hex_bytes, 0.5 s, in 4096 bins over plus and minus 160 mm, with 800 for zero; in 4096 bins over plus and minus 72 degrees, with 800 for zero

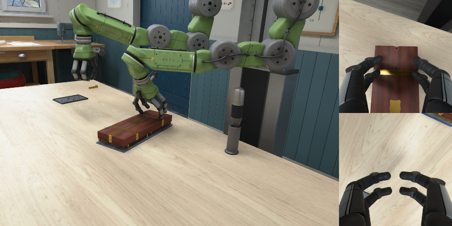R -336 259 1140, 0 100 0, -19 0 -98, 16, tips 18 -16 130, 18 16 130, -18 16 130, -18 -16 131. L -53 356 1078, 24 88 41, 86 1 -52, 67, tips 19 47 147, 18 -36 147, -18 -44 147, -18 48 146. Base. Camera 423, 1 32 95, 100 -5 0

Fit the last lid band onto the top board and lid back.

7FE802802800800800DFE8008008008008008008008008008008008008337FD7A38037FE7FB6618008127F980075880880074B8178008A080D800800800
